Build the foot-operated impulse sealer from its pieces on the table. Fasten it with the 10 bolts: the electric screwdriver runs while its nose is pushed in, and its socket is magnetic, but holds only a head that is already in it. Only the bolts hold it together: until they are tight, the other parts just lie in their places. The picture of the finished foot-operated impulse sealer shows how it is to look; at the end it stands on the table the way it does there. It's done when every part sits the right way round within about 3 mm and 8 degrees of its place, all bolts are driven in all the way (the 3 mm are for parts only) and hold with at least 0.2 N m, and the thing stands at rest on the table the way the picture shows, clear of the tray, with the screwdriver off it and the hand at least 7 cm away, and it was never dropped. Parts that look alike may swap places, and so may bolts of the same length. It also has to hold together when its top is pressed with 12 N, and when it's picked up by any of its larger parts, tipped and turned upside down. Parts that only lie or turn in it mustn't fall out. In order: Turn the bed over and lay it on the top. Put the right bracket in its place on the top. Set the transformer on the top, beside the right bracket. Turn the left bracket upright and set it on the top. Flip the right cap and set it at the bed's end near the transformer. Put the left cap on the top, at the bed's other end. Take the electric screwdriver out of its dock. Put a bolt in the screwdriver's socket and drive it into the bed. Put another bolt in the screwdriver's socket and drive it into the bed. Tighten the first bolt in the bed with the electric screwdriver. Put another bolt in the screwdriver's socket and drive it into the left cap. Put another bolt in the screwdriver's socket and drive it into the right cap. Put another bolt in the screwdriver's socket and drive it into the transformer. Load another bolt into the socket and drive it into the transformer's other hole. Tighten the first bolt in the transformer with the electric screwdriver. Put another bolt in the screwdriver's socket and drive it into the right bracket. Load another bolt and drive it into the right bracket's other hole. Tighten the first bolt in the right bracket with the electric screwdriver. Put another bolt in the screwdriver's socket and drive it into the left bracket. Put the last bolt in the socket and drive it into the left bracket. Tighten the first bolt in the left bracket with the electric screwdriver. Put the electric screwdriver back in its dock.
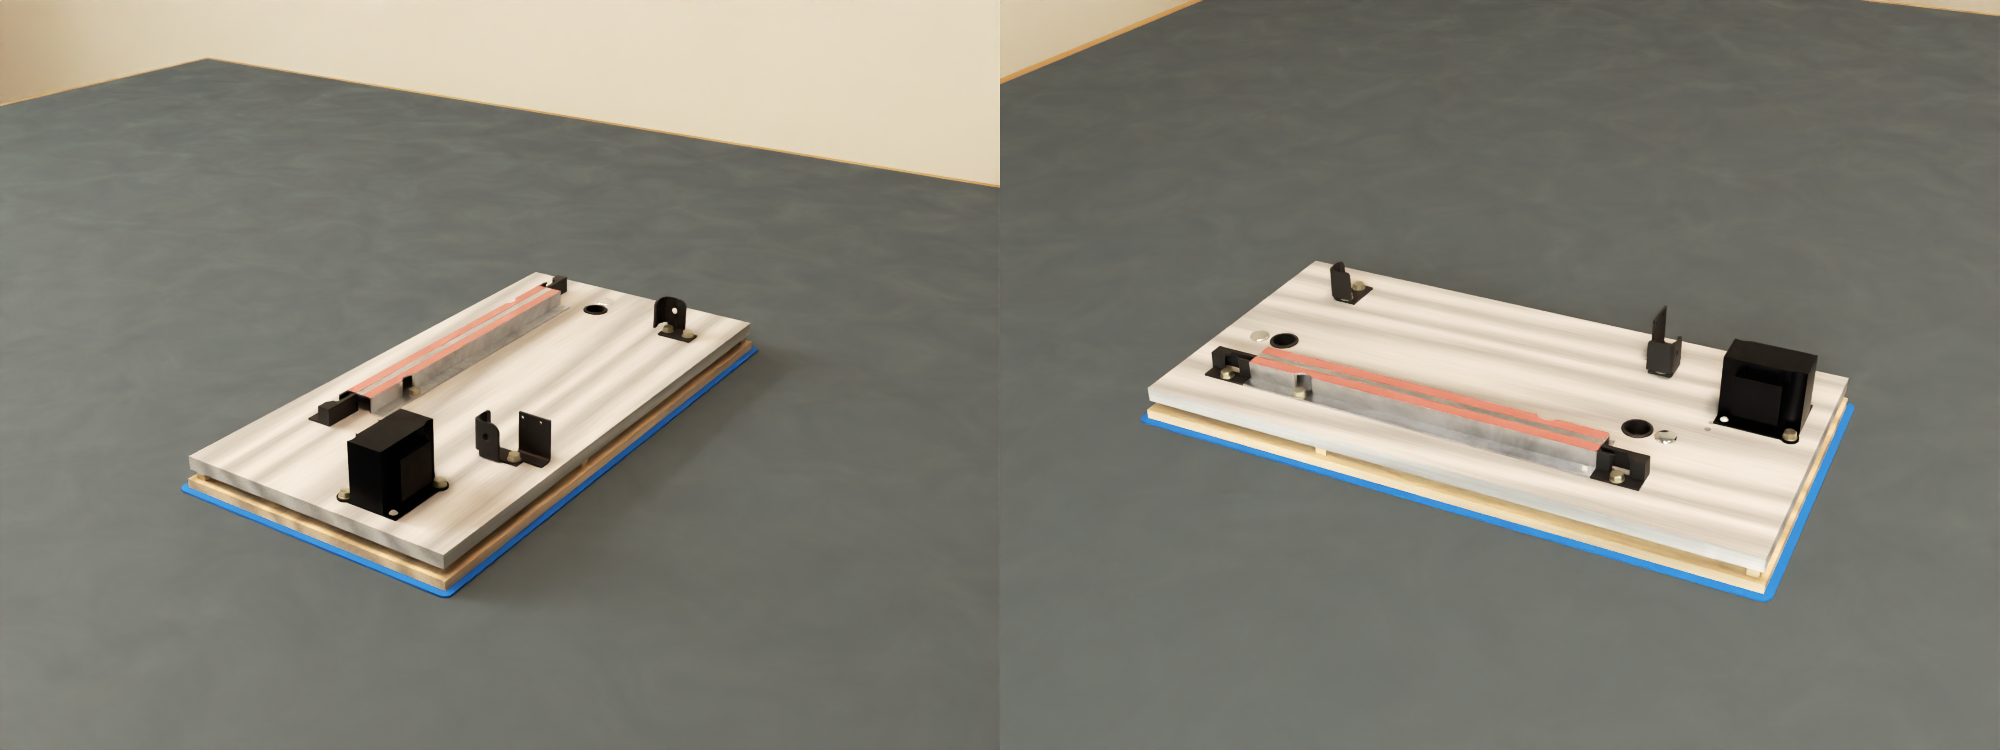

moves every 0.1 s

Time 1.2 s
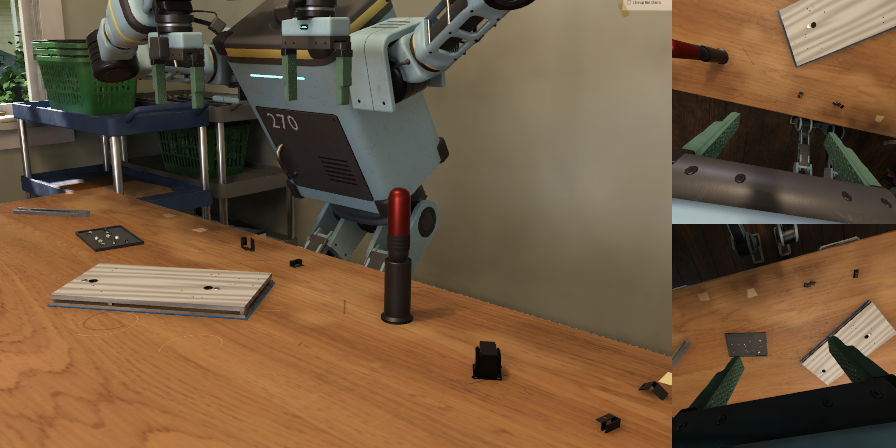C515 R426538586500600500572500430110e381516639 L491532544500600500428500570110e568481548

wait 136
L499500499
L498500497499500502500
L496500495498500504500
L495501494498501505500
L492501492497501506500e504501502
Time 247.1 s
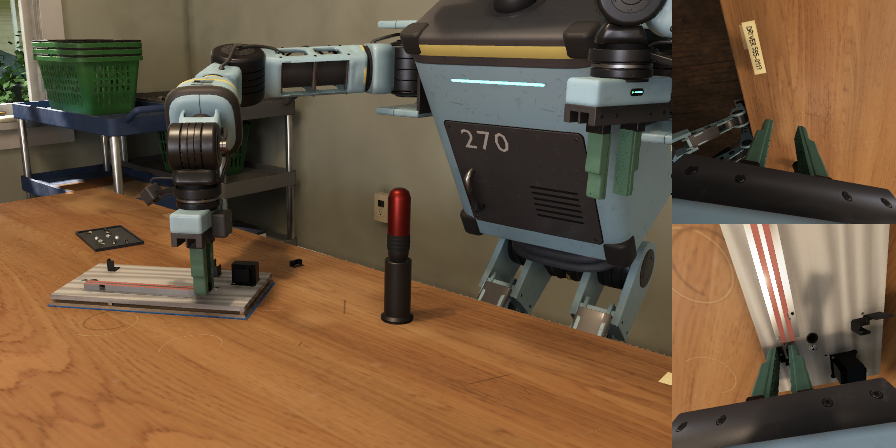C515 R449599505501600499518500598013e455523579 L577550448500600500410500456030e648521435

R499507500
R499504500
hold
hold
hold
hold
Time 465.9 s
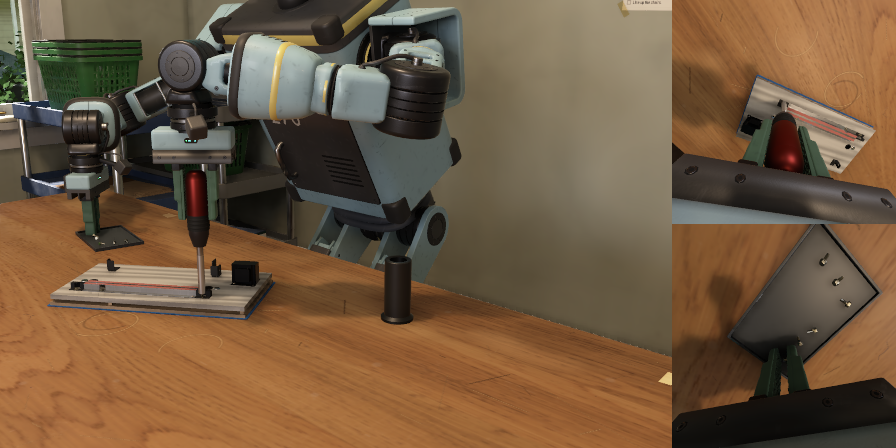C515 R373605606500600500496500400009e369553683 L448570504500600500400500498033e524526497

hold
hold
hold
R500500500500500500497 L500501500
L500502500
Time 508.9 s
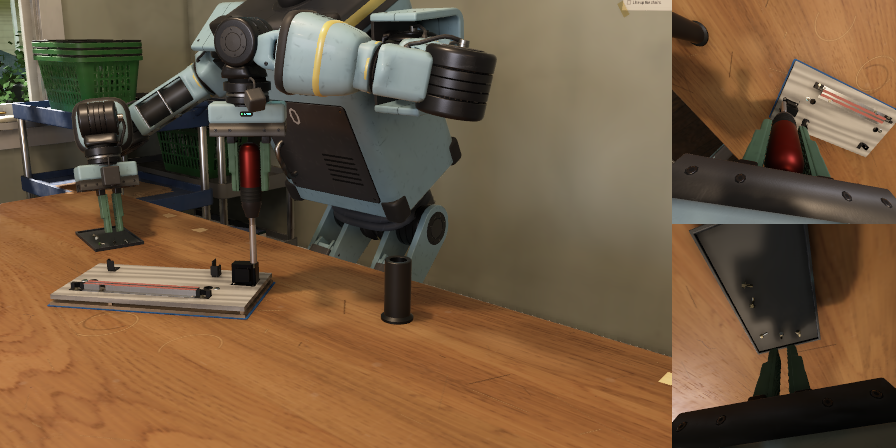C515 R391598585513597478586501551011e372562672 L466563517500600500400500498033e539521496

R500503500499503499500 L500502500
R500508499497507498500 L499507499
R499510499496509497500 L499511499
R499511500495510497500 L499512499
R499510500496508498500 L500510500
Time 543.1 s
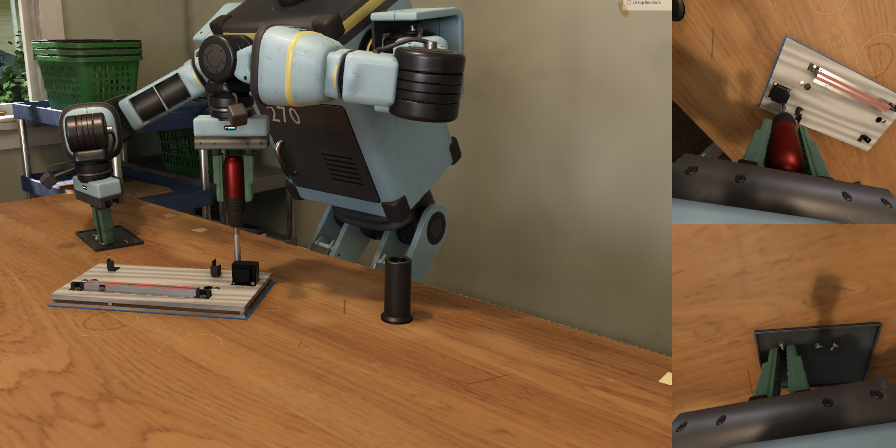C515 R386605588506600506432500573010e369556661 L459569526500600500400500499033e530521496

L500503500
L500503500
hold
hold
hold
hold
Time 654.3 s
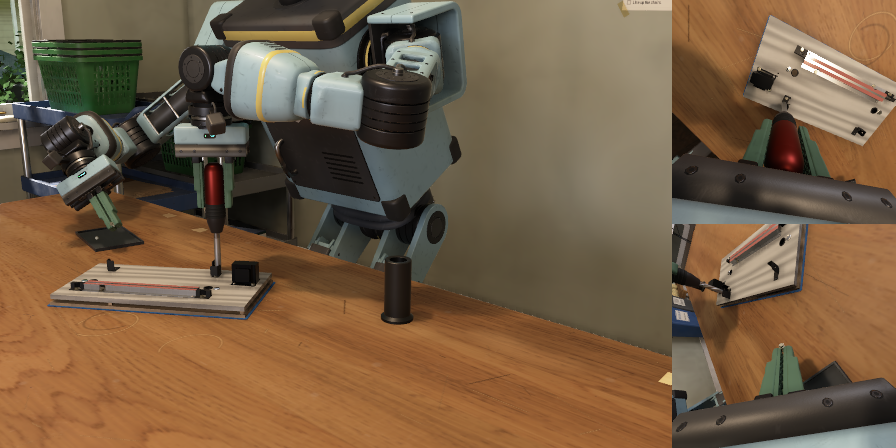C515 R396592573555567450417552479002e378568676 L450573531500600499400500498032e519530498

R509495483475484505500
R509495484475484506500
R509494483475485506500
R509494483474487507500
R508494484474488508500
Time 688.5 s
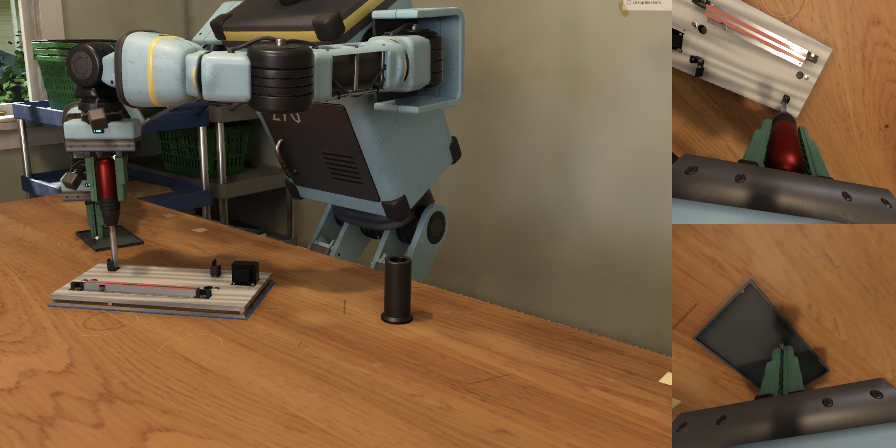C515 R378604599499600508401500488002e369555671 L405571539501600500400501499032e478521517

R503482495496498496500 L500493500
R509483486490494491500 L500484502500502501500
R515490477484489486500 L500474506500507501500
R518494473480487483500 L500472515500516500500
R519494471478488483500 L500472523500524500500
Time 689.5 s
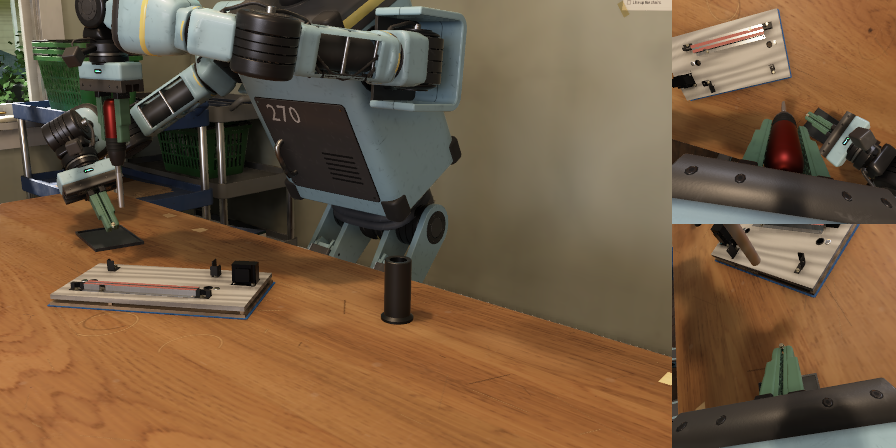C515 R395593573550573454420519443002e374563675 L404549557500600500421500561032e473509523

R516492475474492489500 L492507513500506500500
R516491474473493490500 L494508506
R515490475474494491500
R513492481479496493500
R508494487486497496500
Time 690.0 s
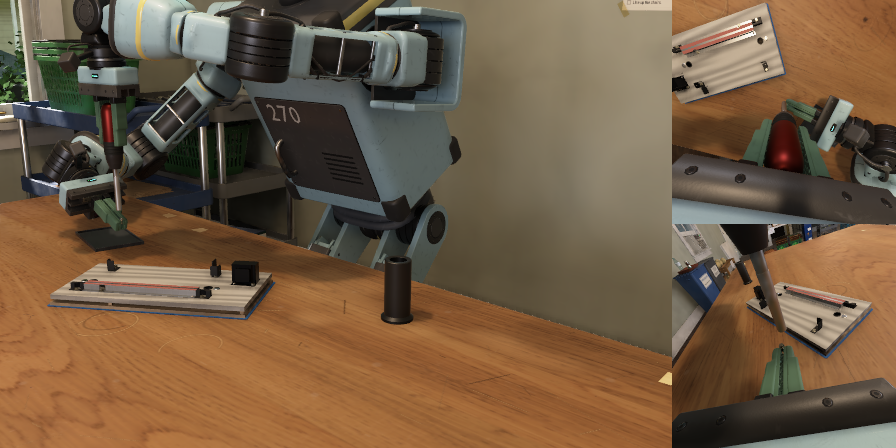C515 R402589561566539436429502429002e383574672 L402551559500600500422500563032e470510526

R504497494493499498500
R501500498498500499500
hold
hold
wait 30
L501501501
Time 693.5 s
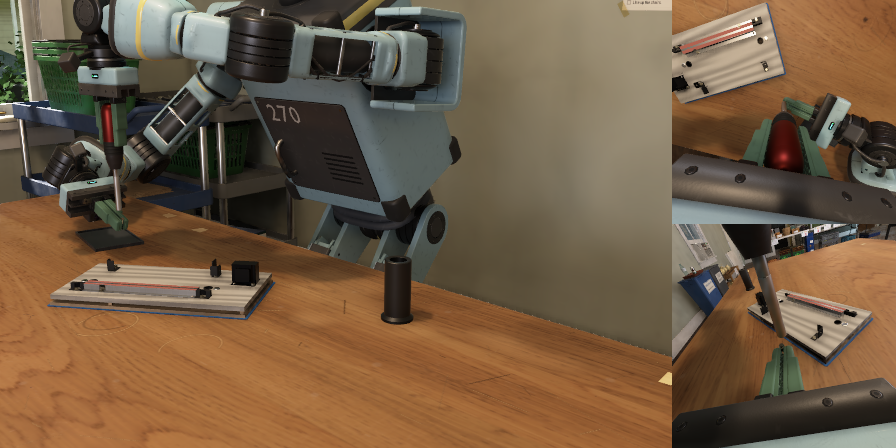C515 R403588560567535434430501429002e384576671 L402552559500600500422500563032e470510526

L502503501
L502504501
L501503501
R500499501 L501502501
L501502501
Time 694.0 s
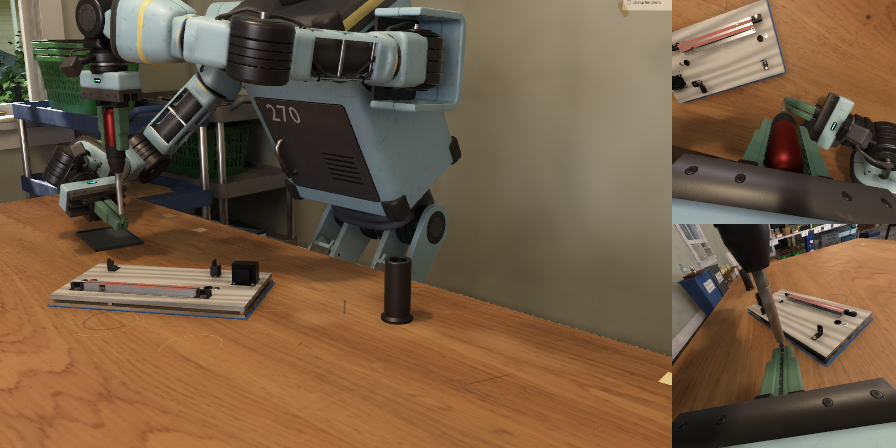C515 R403588560567535434430501429002e384576671 L403554560500600500422500563032e471511525

hold
L501501500
L501501500
L500501500
L500501500
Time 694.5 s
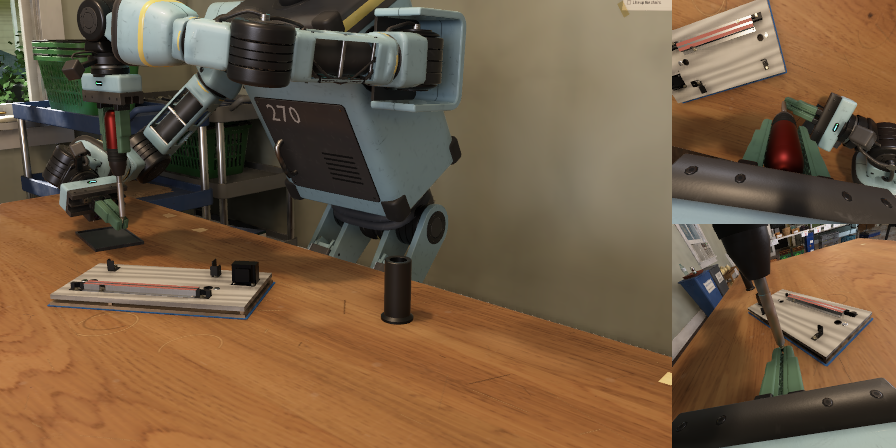C515 R403588560567535434430501429002e384576671 L403555560500600500422500563032e471512525

L500501501
hold
L500500500
hold
L500499500
hold
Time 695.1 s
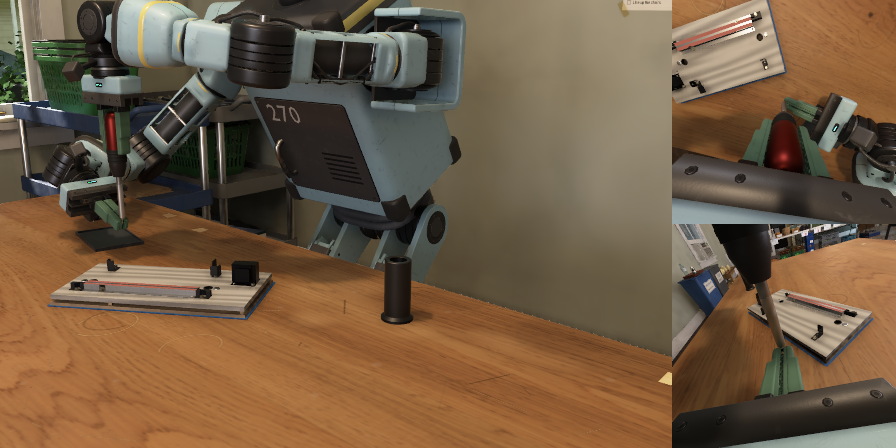C515 R403588560567535434430501429002e384576671 L403555560500600500422500563032e471512525

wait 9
L500500499
hold
hold
L500499500
hold
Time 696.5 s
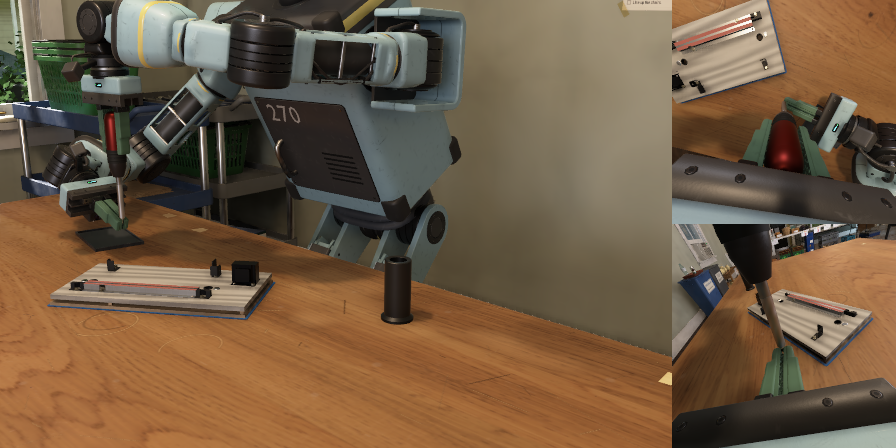C515 R403588560567536434430501429002e384576671 L403555560500600500422500563032e471512525

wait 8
L500500499
hold
L501500499
L501500500
L501500501
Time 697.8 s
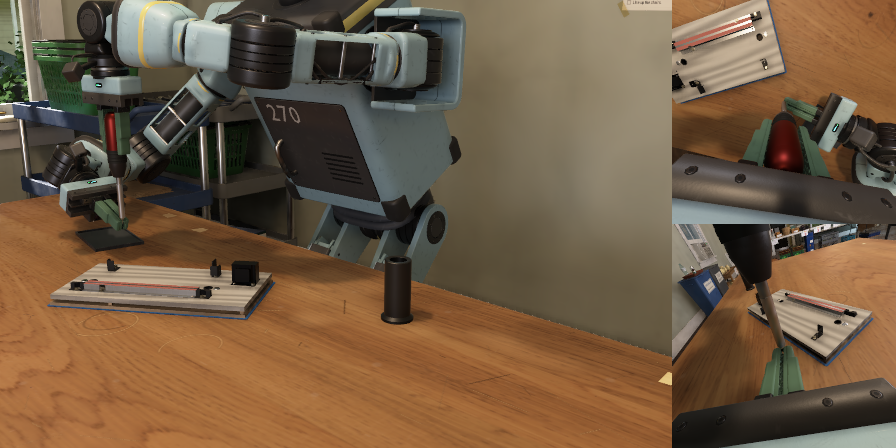C515 R403588560567536434430501429002e384576671 L403555560500600501422499563032e471512525

hold
L500499501
L499499500
hold
hold
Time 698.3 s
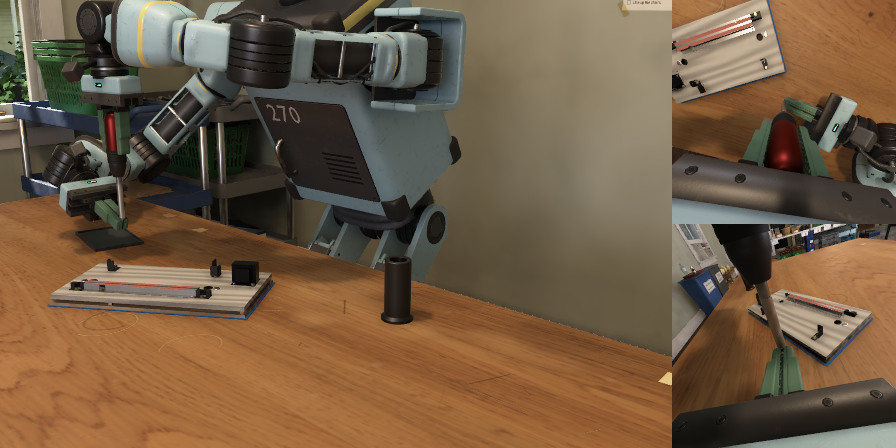C515 R403588560567536434430501429002e384576671 L403555560500600500422500563032e471512525

L500500499500498500500
L501500499500491500500
L501500500500484500500
L501500500499481500500
L500499500499481500500
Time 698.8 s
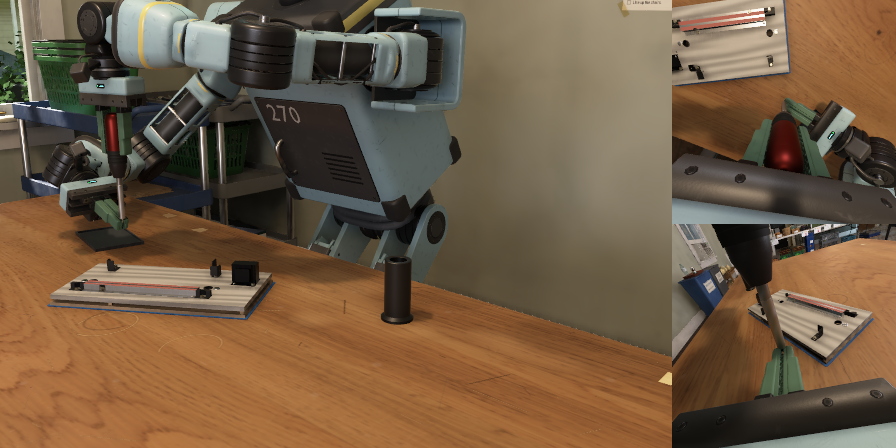C515 R403588560567535435430501429002e384576671 L403556560500600500411499546032e471512525

L500499500499481500500
L500499500500481500500
L500499500500481500500
L500499500500482500500
L500499500499482500500
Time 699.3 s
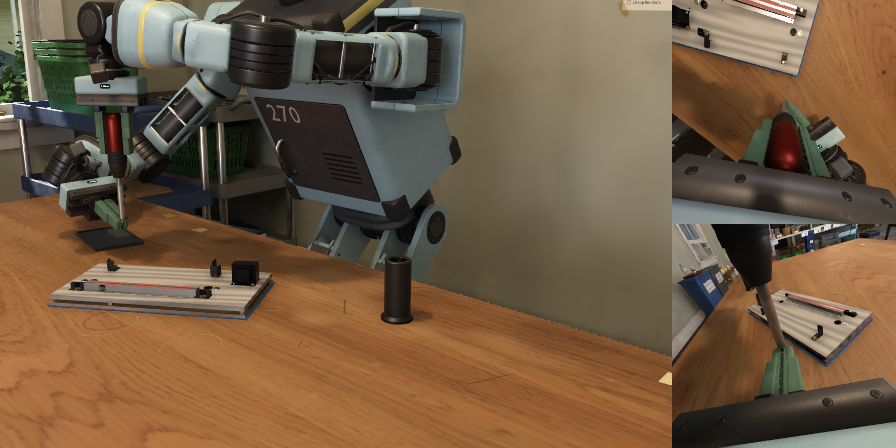C515 R403588560567535434430501429002e384576671 L403556560500600500401500512032e471512525

L500499500499481500500
L500499500500481500500
L500499500500481500500
L500498500500481500500
L500498500499482500500
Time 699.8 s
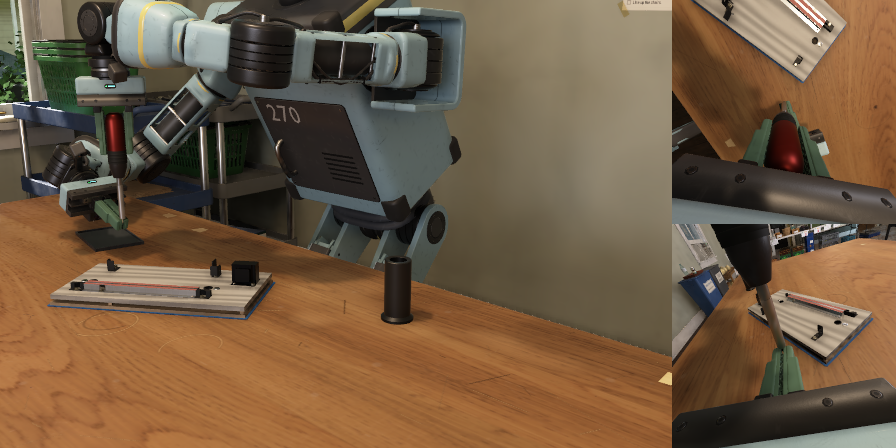C515 R403588560567535434430501429002e384576671 L403556560500600500403500476032e471512525

L500499500499482500500
L500499500500481500500
L500499500500481501500
L500499500500481501500
L500499500500481500500
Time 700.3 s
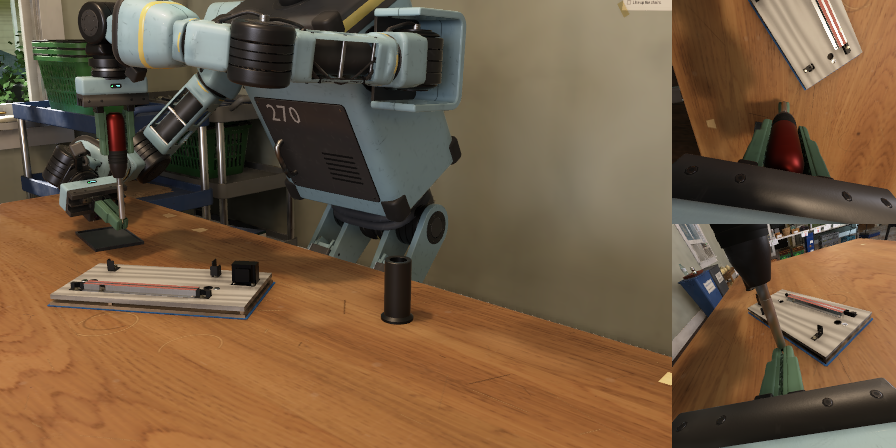C515 R403588560567535434430501429002e384576671 L403556560500600500417500444032e471512525

L500499500500484500500
L500499500499491500500
hold
hold
hold
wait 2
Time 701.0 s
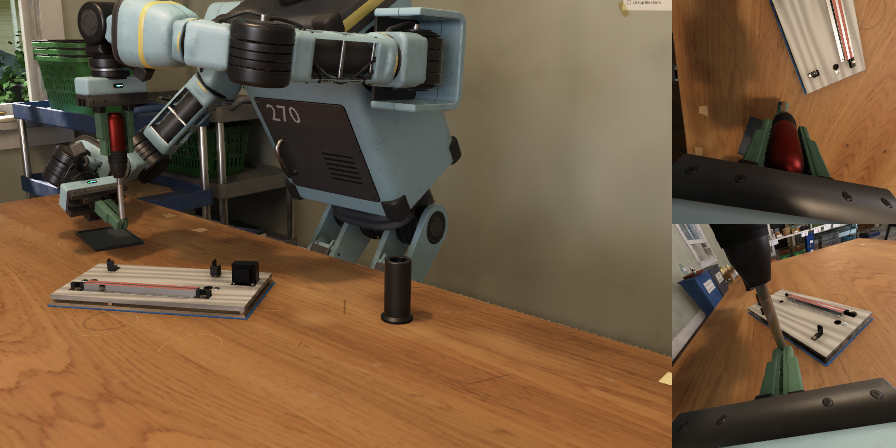C515 R403588560567535434430501429001e384576671 L403556560500600500427500432032e471512525

hold
hold
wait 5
R500500500500500500514
R500500500500500500508
hold
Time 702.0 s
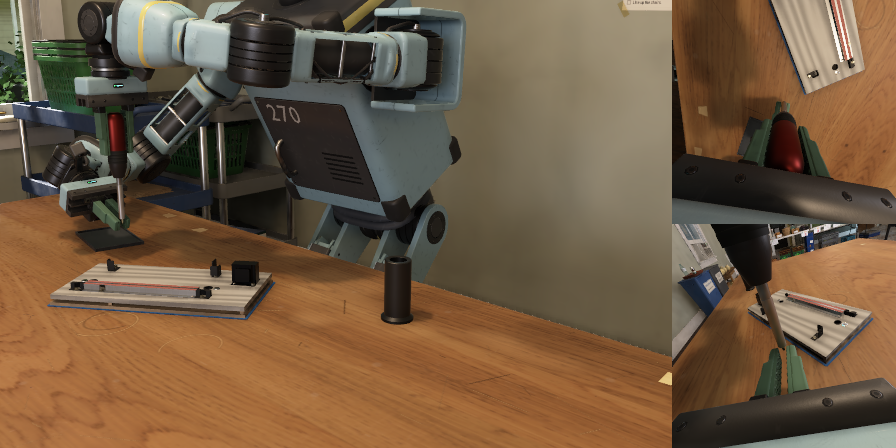C515 R403588560567535434430501429009e384576671 L403556560500600499427499432032e471512525

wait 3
R499499501
R493496507
R484491512501500502505
R472485510505499508500
R464480505508497514509 L500499499
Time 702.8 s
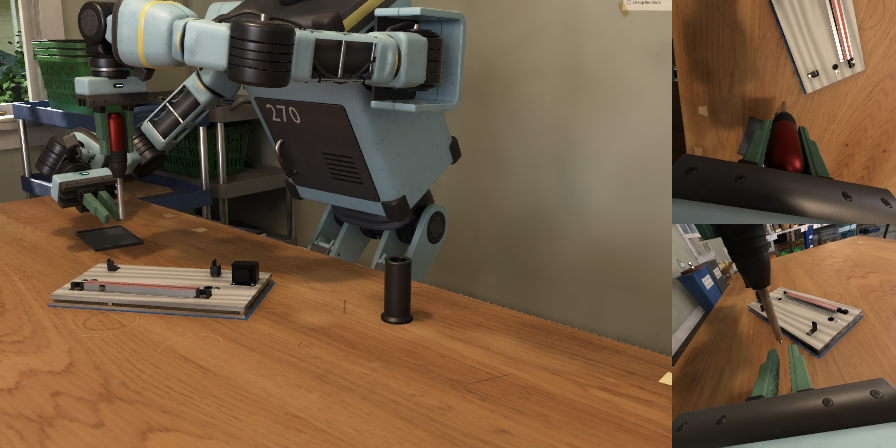C515 R396584564565541436430499428014e380572673 L403556560500600499427499432032e471512525

R459478505511496519500 L500495495501503500500
R459476510513496522506 L501492490501508500500
R464474519515495524500 L502498482500517500500
R470474527516494524504 L502508474499524500500
R478473534516494523500 L502514469500527500500
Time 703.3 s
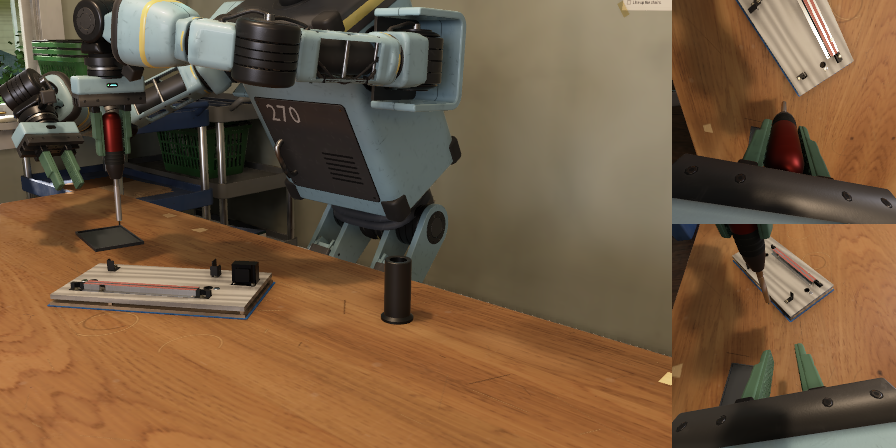C515 R376571572545577456439491421029e367552668 L404556552500600499413500451032e474512522

R486473540515494521500 L503514469500528500500
R494474545514494519500 L503514469500527500500
R500476548514493517500 L502514471500525500500
R505478548513494515500e494468521 L502514480500519500500
R508480547512494514504e495461526 L501512489500511500500
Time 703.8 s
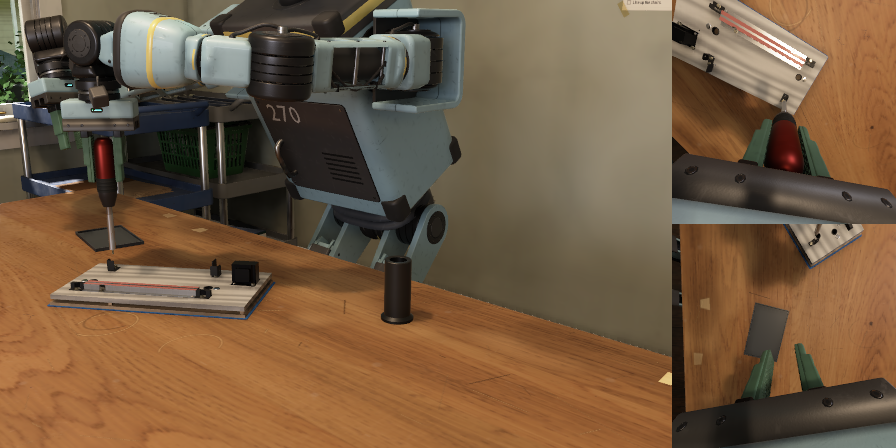C515 R372557596518597482451493413029e362535676 L405564537500600500400500495032e479517517

R511482546512494512500e498462526 L500506496
R514484544511495510500e501469523 L500502499
R512487535508496508497e502477519
R509492525506498505500
R505496513 L500499500500501500500
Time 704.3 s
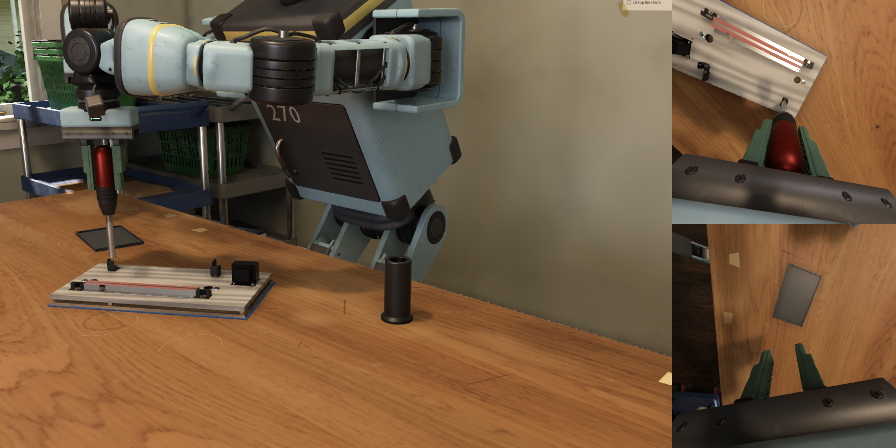C515 R378549616500600499458499409030e362521688 L405566536500600500400500498032e479518516

R502499504501499500500 L500498500
hold
hold
hold
hold
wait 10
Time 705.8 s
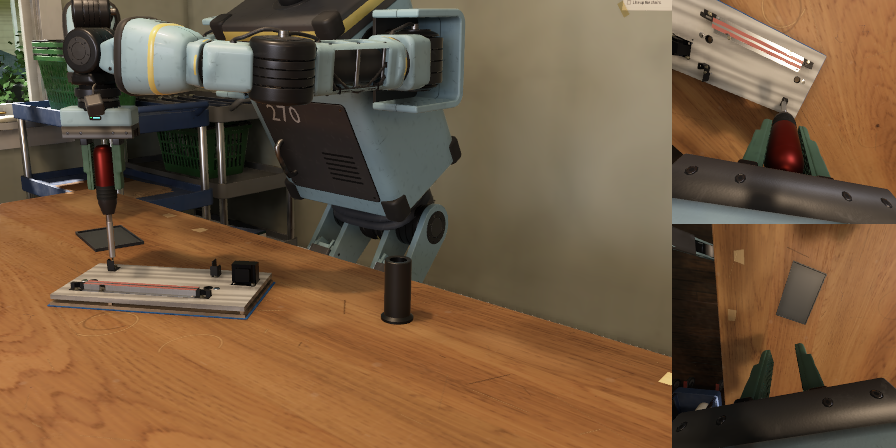C515 R378549617500600500459500409030e362520688 L405566536500600500400500499032e479518516

L500503500
L500508499
L499508499
L498505499
L499502500
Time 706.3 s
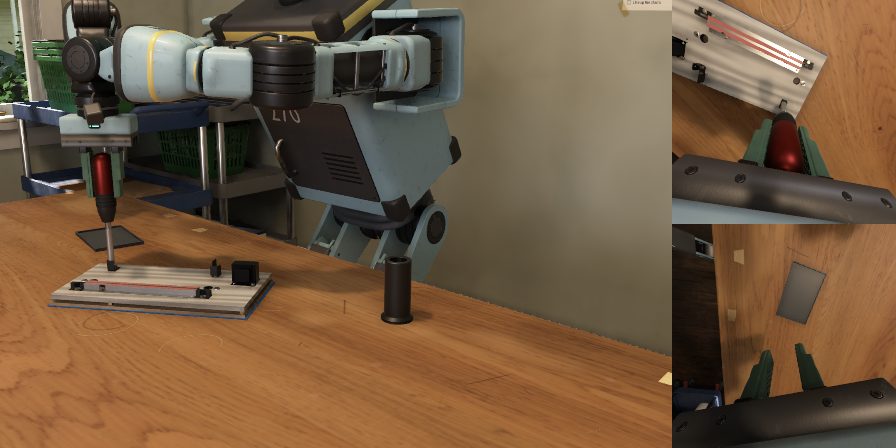C515 R378549617500600500459500409030e362520688 L404569536500600500400500499032e479519516

L500502500
hold
L500501500
L500501500
hold
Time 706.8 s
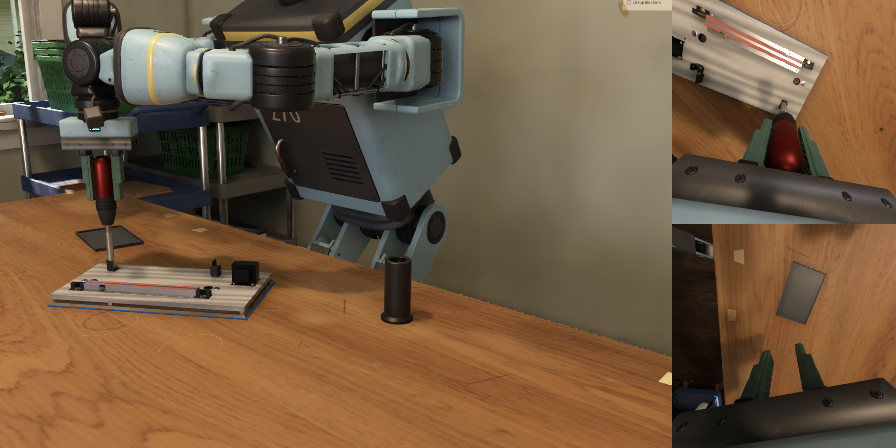C515 R378549617500600500459500409030e362520688 L404570536500600500400500499032e479520516

hold
hold
hold
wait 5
L500501500
L500503501
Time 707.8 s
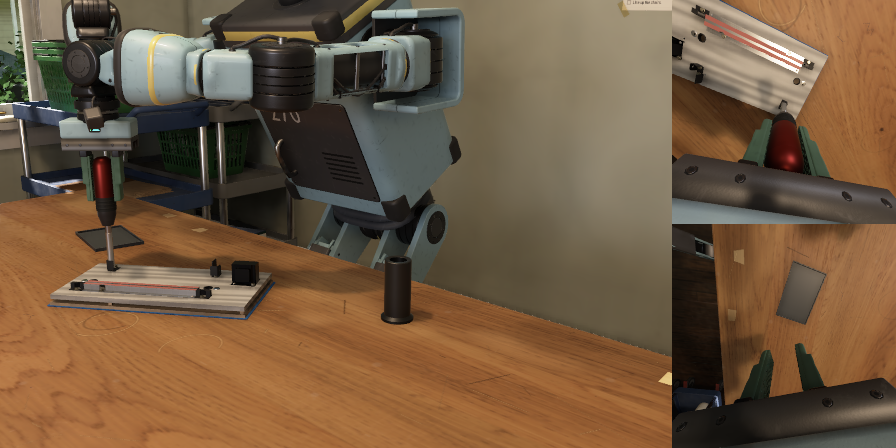C515 R378549617500600500459500409030e362520688 L404571536500600500400500499032e479520516

L500505501
L500506500
hold
hold
hold
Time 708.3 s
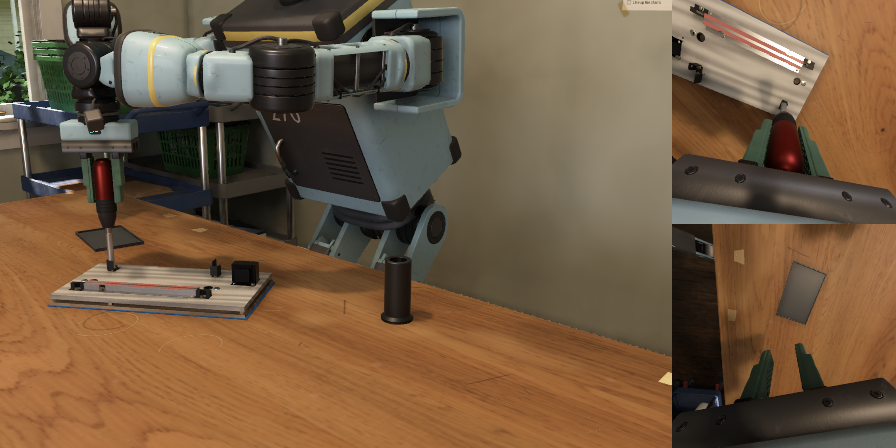C515 R378549617500600500459500409030e362520688 L404571536500600500400500499032e479520517

L501504500
hold
L500503501
L500503500
hold
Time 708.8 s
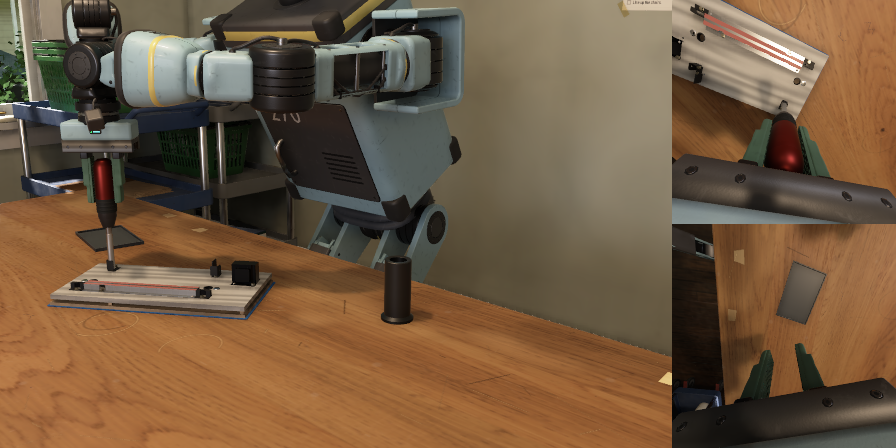C515 R378549617500600500459500409030e362520688 L404571536500600500400500499032e479520517

hold
hold
hold
hold
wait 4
Le500506501
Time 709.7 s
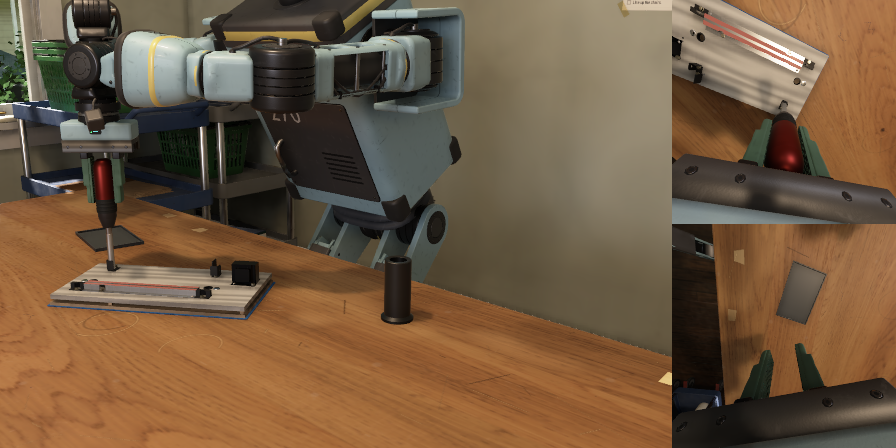C515 R378549617500600500459500409030e362520688 L404571536500600500400500499032e479520516

hold
hold
R500500500
hold
L500504500
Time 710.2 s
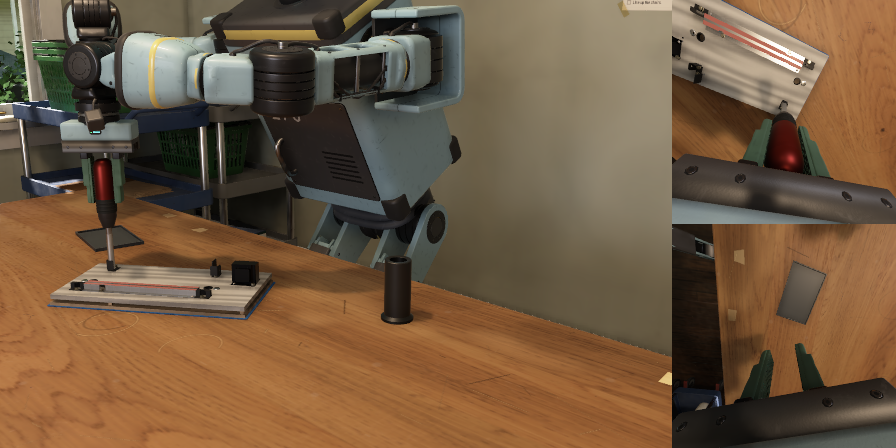C515 R378549617500600500459500409030e363520688 L404572536500600500400500499032e479522517

L499505499
hold
L499506500
L500506500
L500506500
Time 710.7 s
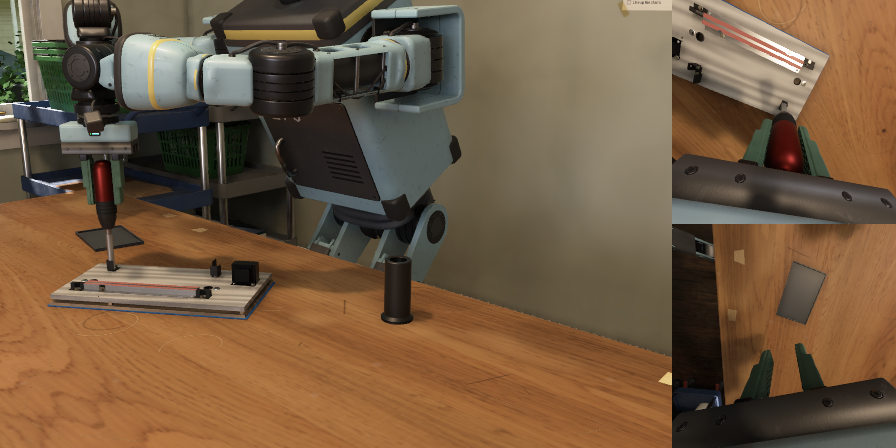C515 R378549617500600500459500409030e363520688 L404572536500600500400500499032e479522517

hold
L500506500
hold
hold
hold
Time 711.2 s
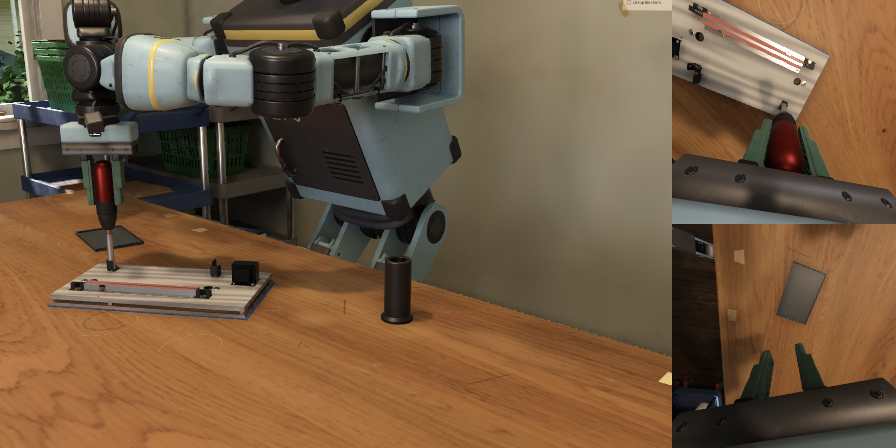C515 R378549617500600500459500409030e363520688 L404572536500600500400500499032e479522517

hold
hold
hold
hold
hold
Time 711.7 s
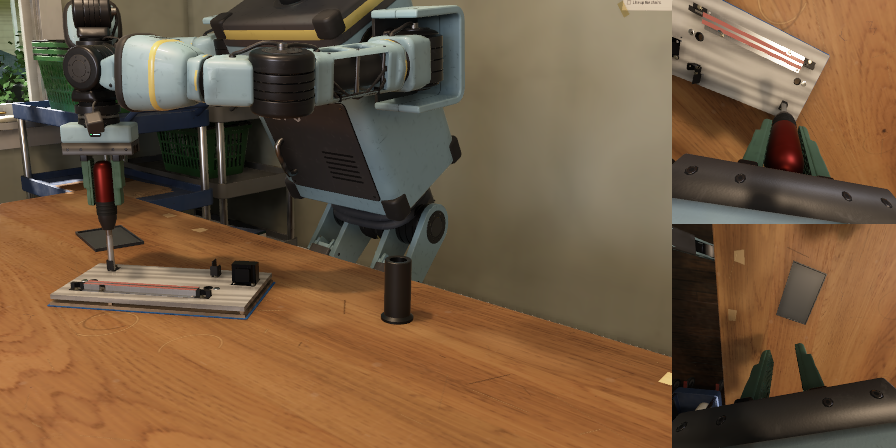C515 R378549617500600500459500409030e363520688 L404572536500600500400500499032e479522517

hold
hold
hold
hold
hold
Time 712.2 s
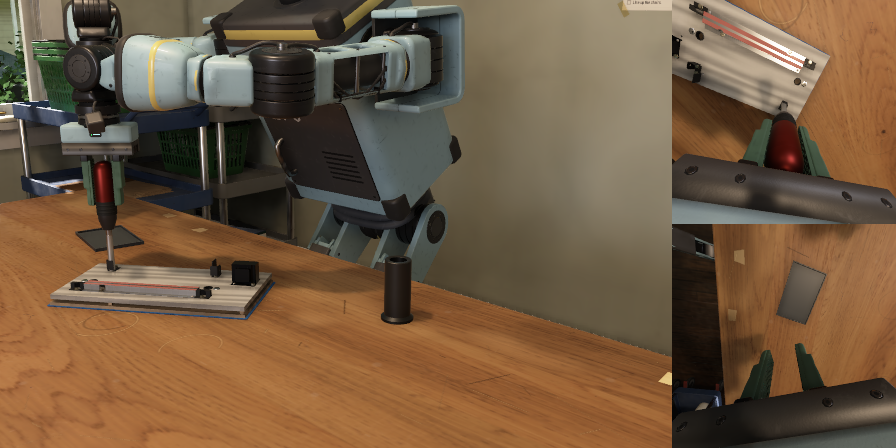C515 R378549617500600500459500409030e363520688 L404573536500600500400500498032e479522517

hold
hold
hold
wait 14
L500503500
L500499500
